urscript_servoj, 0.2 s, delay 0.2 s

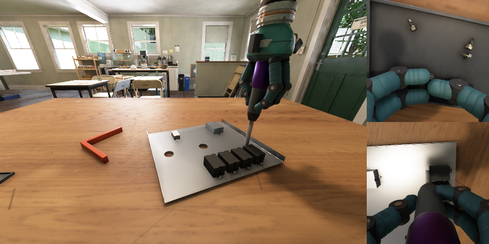R joints 93 60 -61 102 -91 95 42, 499 -172 155, 0 0 -100, -94 -35 1, 19, tips 0 -18 145, 12 17 146, -12 19 147. L joints 59 104 -74 113 -90 51 -53, 351 474 3, -1 -1 -100, 19 -98 1, 0, tips 0 8 129, 12 -6 131, -12 -6 130. Torso joints 429. Base. Head 0 24. Camera 195 0 237, 91 0 -41, 0 -100 0
servoj([1.6169, 1.0469, -1.0621, 1.7838, -1.5861, 1.6651, 0.7297]) # right
rq_move(216) # right
set_thumb([0.000, -0.018, 0.145]) # right
set_index([0.012, 0.017, 0.146]) # right
set_middle([-0.012, 0.019, 0.147]) # right
servoj([1.0348, 1.8211, -1.2934, 1.9637, -1.5652, 0.8971, -0.9301]) # left
rq_move(255) # left
set_thumb([0.000, 0.008, 0.129]) # left
set_index([0.012, -0.006, 0.131]) # left
set_middle([-0.012, -0.006, 0.130]) # left
set_torso([0.429])
set_base([0.000, 0.000, 0.0000])
set_head([-0.0002, 0.4204])

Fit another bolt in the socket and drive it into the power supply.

servoj([1.6183, 1.0471, -1.0614, 1.7839, -1.5843, 1.6672, 0.7302]) # right
rq_move(246) # right
set_thumb([0.000, 0.012, 0.130]) # right
set_index([0.012, -0.006, 0.135]) # right
set_middle([-0.012, -0.008, 0.134]) # right
servoj([1.0387, 1.8292, -1.2884, 1.9722, -1.5598, 0.9045, -0.9294]) # left
set_thumb([0.000, 0.005, 0.127]) # left
set_index([0.012, -0.004, 0.129]) # left
set_middle([-0.012, -0.004, 0.129]) # left
set_head([-0.0002, 0.4219])
